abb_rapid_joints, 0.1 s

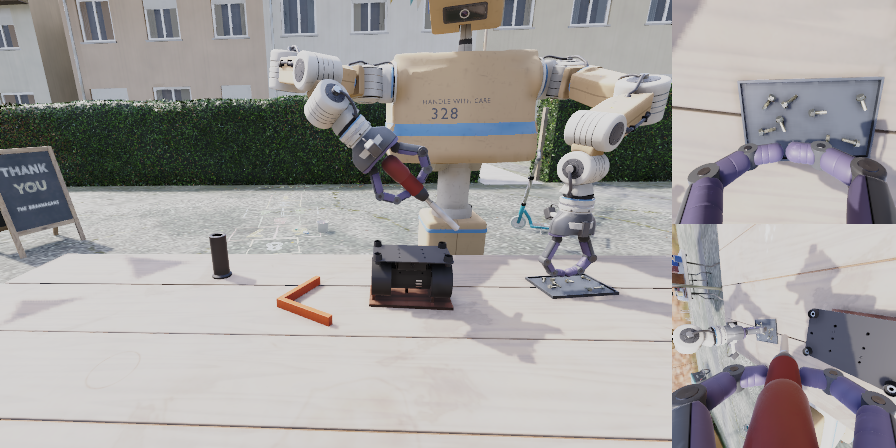R joints 96 45 -102 80 -48 41 -130, 470 -189 231, 1 73 -68, 0 -68 -73, 23, tips 0 -21 130, 0 19 130. L joints 78 8 -100 67 -74 -7 68, 425 138 31, 0 0 -100, -17 99 0, 1, tips 0 10 129, 0 -8 129. Torso joints 509. Base. Camera 1154 -297 366, -96 -7 -28, -7 100 -2
T_ROB_R: MoveAbsJ [96.5,44.8,-102.4,80.0,-47.8,40.6,-130.4], vmax, fine, tool0;
T_ROB_R: g_MoveTo 23.3;
T_ROB_R: Set_thumb [0.0,-20.6,129.8];
T_ROB_R: Set_index [0.0,19.3,130.3];
T_ROB_L: MoveAbsJ [78.5,8.3,-99.5,66.6,-74.4,-7.4,68.3], vmax, fine, tool0;
T_ROB_L: g_MoveTo 1.3;
T_ROB_L: Set_thumb [0.0,9.9,129.0];
T_ROB_L: Set_index [0.0,-8.0,129.3];
Set_torso [508.5];
Set_base [0.0,0.0,0.0];

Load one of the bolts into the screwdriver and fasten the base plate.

T_ROB_R: MoveAbsJ [96.6,44.7,-102.4,80.0,-47.8,40.7,-130.3], vmax, fine, tool0;
T_ROB_R: g_MoveTo 8.3;
T_ROB_R: Set_thumb [0.0,-7.6,123.6];
T_ROB_R: Set_index [0.0,-3.7,115.4];
T_ROB_L: MoveAbsJ [77.7,8.6,-99.1,67.6,-74.6,-8.4,71.0], vmax, fine, tool0;
T_ROB_L: g_MoveTo 8.5;
T_ROB_L: Set_thumb [0.0,12.9,129.4];
T_ROB_L: Set_index [0.0,-12.2,130.5];
Set_base [0.0,0.1,0.0];
